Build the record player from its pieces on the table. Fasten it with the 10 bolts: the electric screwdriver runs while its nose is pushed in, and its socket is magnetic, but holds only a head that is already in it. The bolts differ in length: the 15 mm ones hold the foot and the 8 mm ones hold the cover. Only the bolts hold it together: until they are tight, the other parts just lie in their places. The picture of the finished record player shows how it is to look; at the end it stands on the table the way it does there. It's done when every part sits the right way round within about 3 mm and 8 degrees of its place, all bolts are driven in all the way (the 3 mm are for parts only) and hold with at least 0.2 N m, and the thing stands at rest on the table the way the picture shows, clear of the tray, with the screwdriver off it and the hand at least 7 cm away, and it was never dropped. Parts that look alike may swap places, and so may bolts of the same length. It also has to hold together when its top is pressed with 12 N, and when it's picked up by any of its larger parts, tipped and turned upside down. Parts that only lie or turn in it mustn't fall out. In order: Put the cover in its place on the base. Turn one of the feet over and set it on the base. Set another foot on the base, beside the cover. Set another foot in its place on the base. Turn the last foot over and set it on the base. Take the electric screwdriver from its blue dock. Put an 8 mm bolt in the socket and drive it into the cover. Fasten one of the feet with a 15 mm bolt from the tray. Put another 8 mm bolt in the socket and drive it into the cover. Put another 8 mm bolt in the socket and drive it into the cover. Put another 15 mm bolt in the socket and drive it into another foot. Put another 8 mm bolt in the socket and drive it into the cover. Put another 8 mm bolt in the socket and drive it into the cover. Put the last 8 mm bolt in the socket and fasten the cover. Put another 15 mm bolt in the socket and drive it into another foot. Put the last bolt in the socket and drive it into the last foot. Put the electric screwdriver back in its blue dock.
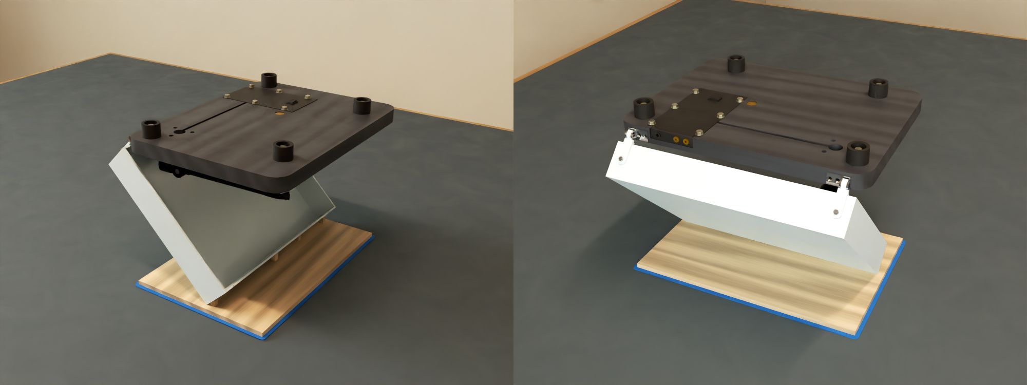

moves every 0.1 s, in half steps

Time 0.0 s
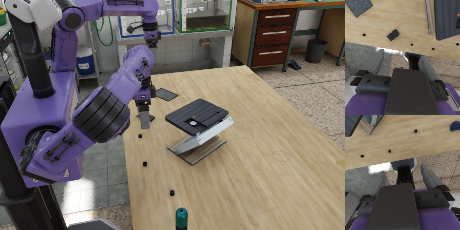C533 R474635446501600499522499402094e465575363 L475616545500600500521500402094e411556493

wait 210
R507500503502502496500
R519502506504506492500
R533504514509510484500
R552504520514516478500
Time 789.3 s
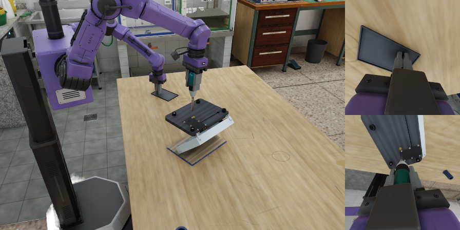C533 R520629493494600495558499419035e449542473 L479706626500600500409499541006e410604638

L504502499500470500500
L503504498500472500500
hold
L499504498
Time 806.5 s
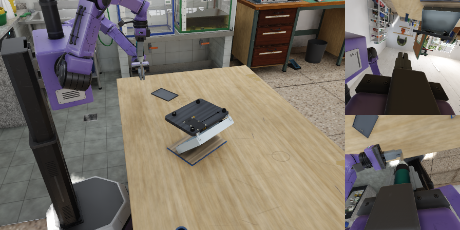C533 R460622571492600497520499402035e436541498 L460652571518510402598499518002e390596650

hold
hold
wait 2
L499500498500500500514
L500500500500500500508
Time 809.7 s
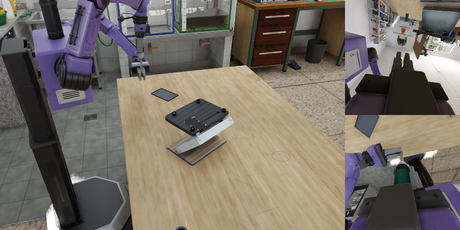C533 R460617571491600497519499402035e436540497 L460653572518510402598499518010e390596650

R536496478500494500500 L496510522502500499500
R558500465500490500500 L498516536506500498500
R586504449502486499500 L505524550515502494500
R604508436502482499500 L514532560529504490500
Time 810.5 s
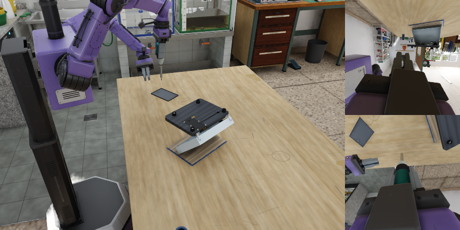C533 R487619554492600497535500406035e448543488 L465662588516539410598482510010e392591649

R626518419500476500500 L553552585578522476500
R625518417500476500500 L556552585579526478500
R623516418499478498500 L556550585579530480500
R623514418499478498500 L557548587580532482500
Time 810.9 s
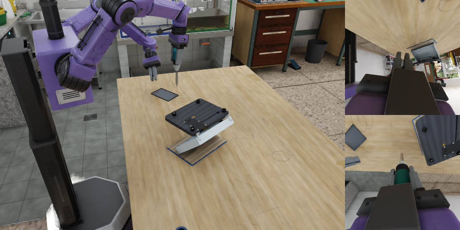C533 R506622542492600496546500411035e457549482 L473670600512571430595471487010e400583642

R621516422499478498500 L555546588579534485500
R619518426499478498500 L555544591579536488500
R605522433499480498500 L552542590576540491500
R587524446500484500500e543546488 L552540590575542497500
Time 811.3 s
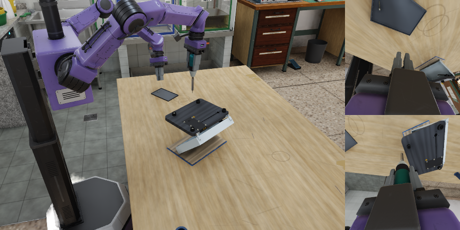C533 R524626531493600495556499417035e465556479 L481677614506592462588476458010e410579631

R557522463 L549536585570540500500
R534516479 L545534576564536502500
L534526561552530501500
R505502497 L524520546538522503500
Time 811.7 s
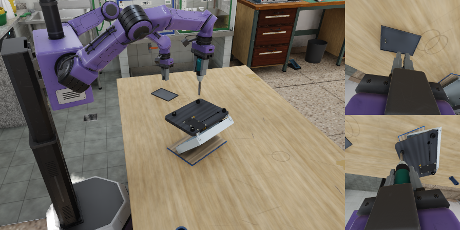C533 R530629527493600494558500419035e469560478 L488682625501600492578494438010e419581619

L512512528523514501500
L506508515
hold
hold
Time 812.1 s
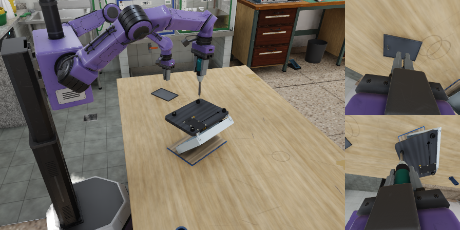C533 R530629527493600494558500419035e470560478 L489683628500600499575499434010e422583616

hold
hold
hold
hold
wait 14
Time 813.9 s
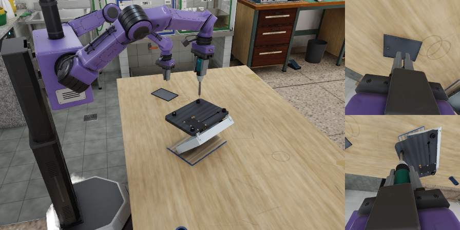C533 R530629527493600494558500419035e470560478 L489683628500600499575499434010e422583616

hold
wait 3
R497498499
R496502498
R494504495
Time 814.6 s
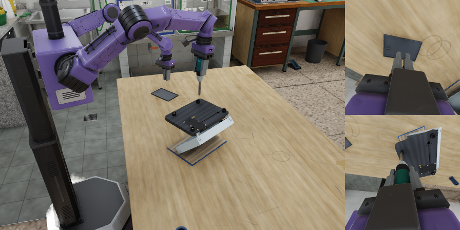C533 R530629527493600494558500419035e469560478 L489683628500600499575499434010e422583616

R493504493
R493504493
R494506495
R498508497
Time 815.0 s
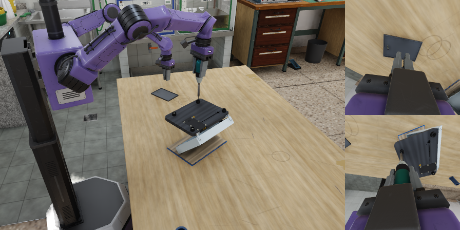C533 R529630526493600495558500419035e469560477 L489683628500600499575499434010e422583616

R499510498
R500508500
R503506501
R504502502
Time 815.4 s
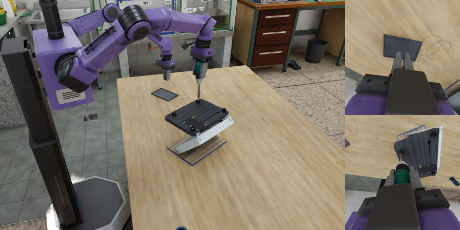C533 R529632526493600494558500419035e469560477 L489683628500600499575499434010e422583616

R505498507
R501496512
R495496511
R492496506
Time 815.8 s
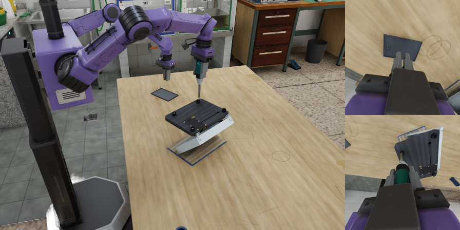C533 R530632527493600494558500419035e470561478 L489683628500600499575499434010e422583616

R489498498
R488496493 L499498498
R490498490
R494496487
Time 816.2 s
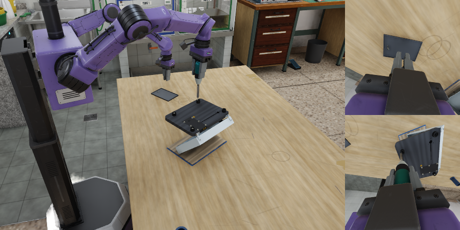C533 R528632527493600494558500419035e469560477 L489683628500600499575499434010e422583616

R499496488
R503496491
R507498493
R509498496
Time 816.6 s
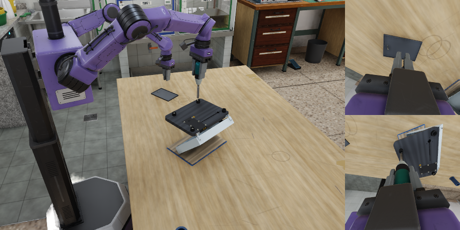C533 R529632525493600495558500419035e469560476 L489683628500600499575499434010e422583616

R512498499
R509498503
R506498508
R502498511
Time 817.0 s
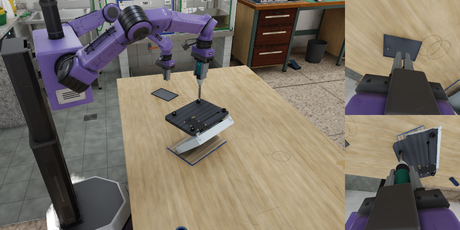C533 R530632525493600494558500419035e470561477 L489683628500600499575499434010e422583616

R499498513
R495498511
R491498508
R488498503
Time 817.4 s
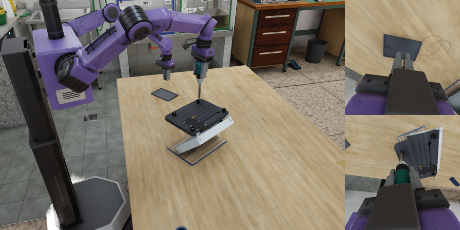C533 R530632527493600494558500419035e470561478 L489683628500600499575499434010e422583616

R488496501
R488496496
R492496491
R495498489
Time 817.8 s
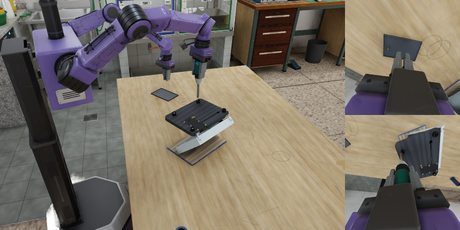C533 R528632527493600494558500419035e469560477 L489683628500600499575499434010e422583616

R499498488
R503498491
R507496493
R509496496
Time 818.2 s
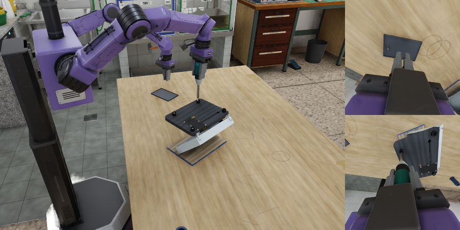C533 R529632525493600495558500419035e469560476 L489683628500600499575499434010e422583616

R509498499
R508498504
R505498507
R501498509
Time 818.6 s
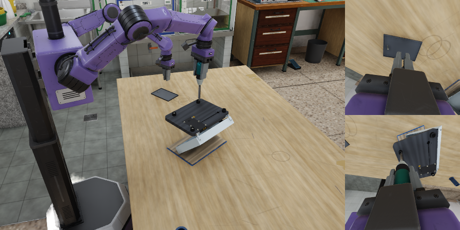C533 R530632525493600494558500419035e470560477 L489683628500600499575499434010e422583616

R496498508
R493498505
R491498501
R493498497
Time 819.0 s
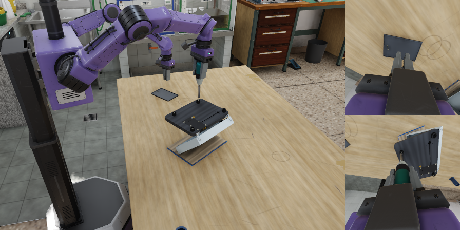C533 R529632526493600494558500419035e469560478 L489683628500600499575499434010e422583616

hold
R498500497
hold
R500500500
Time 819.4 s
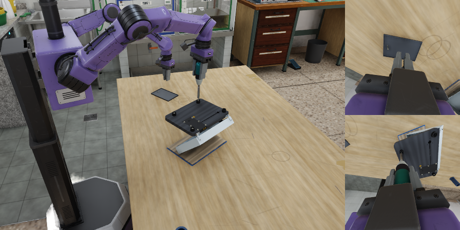C533 R529632526493600495558500419035e469560477 L489683628500600499575499434010e422583616

R498502501
hold
R498502501
R500502500
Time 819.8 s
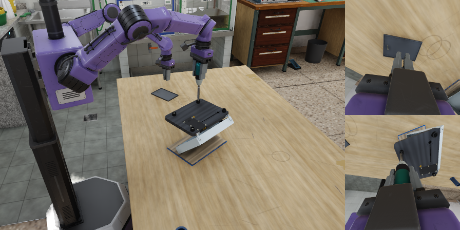C533 R529633526493600494558500419035e469560477 L489683628500600499575499434010e422583616

R499502498
R499502498
R499502498
R500502500
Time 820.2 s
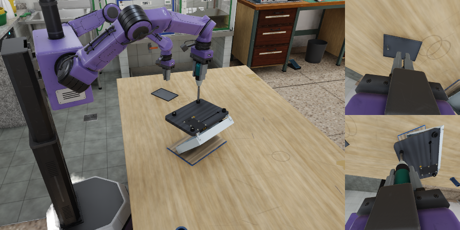C533 R529634526493600494558500419035e469560477 L489683628500600499575499434010e422583616

R500504500
hold
R498504501
hold
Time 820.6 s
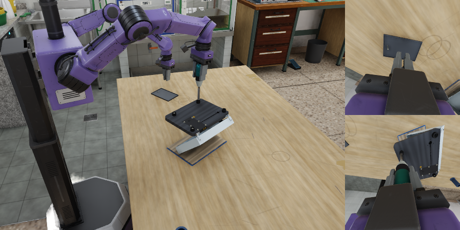C533 R529634526493600494558500419035e470561477 L489683628500600499575499434010e422583616

R498502501
R498502501
R498504501
hold
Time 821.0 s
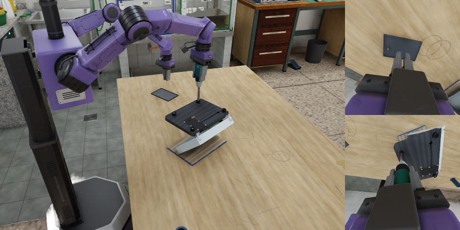C533 R529635526493600495558500419035e470561477 L489683628500600499575499434010e422583616

hold
R500498500
hold
hold
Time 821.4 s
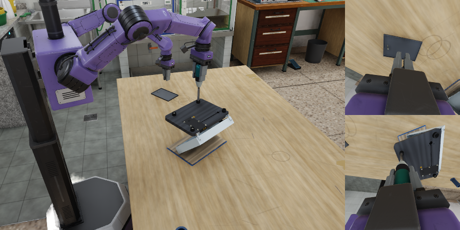C533 R529635526493600494558500419035e470561477 L489683628501600499575499434010e422583616

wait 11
R499498498
R500500500
hold
R500502500
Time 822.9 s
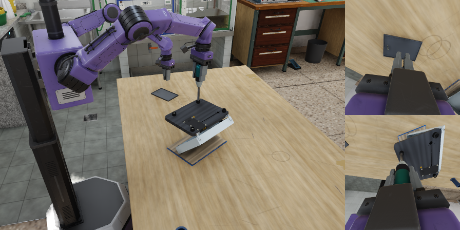C533 R529635526493600495558500419035e470561477 L489683628501600499575499434010e422583616

R498502501
hold
R497502499
R498500497
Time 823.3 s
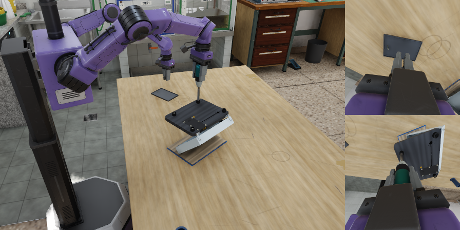C533 R529635526493600494558499419035e470561478 L489683628501600499575499434010e422583616

R499500496500498500500
R502502496
R503500498
R503500501
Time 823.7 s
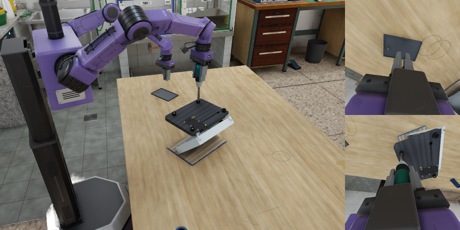C533 R529635526493600495559500419035e470561477 L489683628501600499575499434010e422583616

R502500503
R501502504
R498500504
R496500501
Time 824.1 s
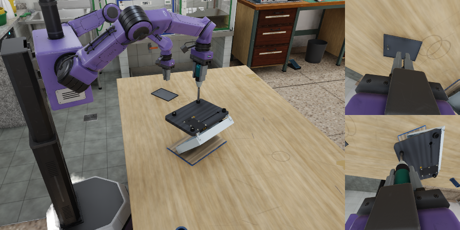C533 R529635526493600494559499419035e470561478 L489683628501600499575499434010e422583616

hold
R499500498
R502500499
R502500499
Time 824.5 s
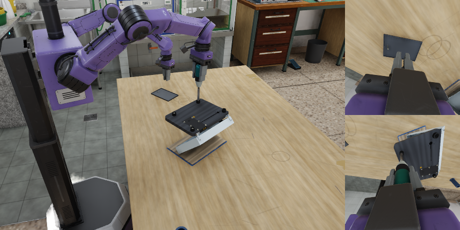C533 R529635526493600494559499419035e470560477 L489683628501600499575499434010e422583616

hold
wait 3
Re471472549
hold
hold
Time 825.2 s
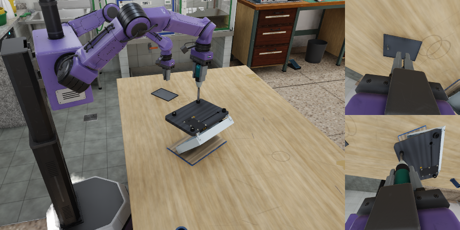C533 R529635526493600495559500419035e467558481 L489683628500600499575499434010e422583616

R500500500
hold
hold
hold
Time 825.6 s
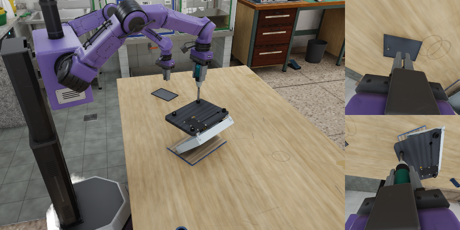C533 R529635526493600495559500419035e466557484 L489683628501600499575499434010e422583616

hold
hold
R500500500
hold
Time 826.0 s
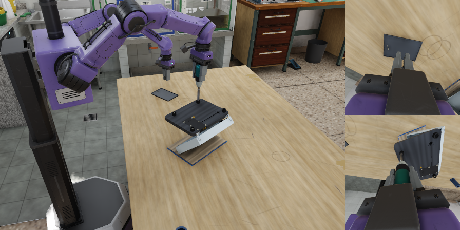C533 R529635526493600495559500419035e466557484 L489683628501600499575499434010e422583616

hold
R499500498
R501500497
hold
R503500498
R504500499
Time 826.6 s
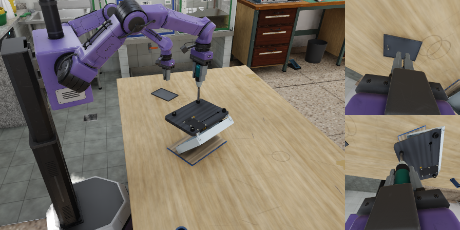C533 R529635526493600495559500419035e466557483 L489683628501600499575499434010e422583616

R504500502
R502500503
R498500504
R496500501
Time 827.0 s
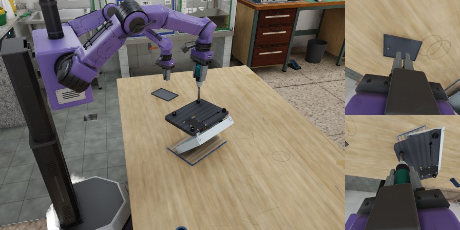C533 R529635526493600494559499419035e467558484 L489683628501600499575499434010e422583616

R494500499
R497500495
R501500494
R504500495
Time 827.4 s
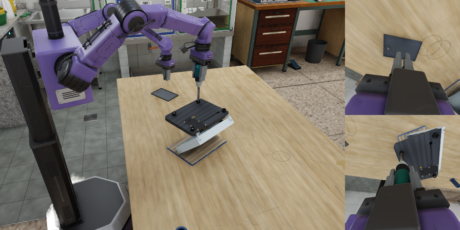C533 R529635526494600495559499419035e466557483 L489683628501600499575499434010e422583616

R505500497
R506500501
R503500505
hold
